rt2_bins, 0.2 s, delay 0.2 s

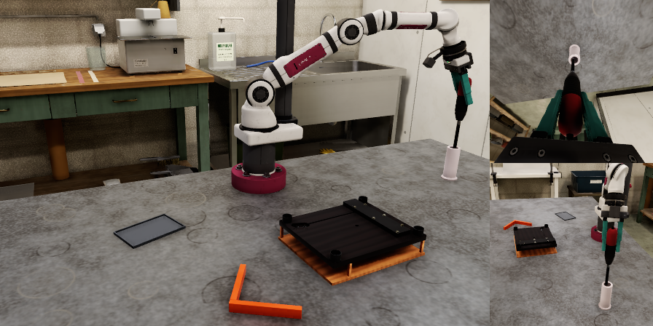R 204 588 259, 12 36 -93, -95 32 0, 34. Camera 1182 -538 537, -87 36 -34, 38 92 0

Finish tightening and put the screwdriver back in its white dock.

0 128 128 105 128 128 128 255
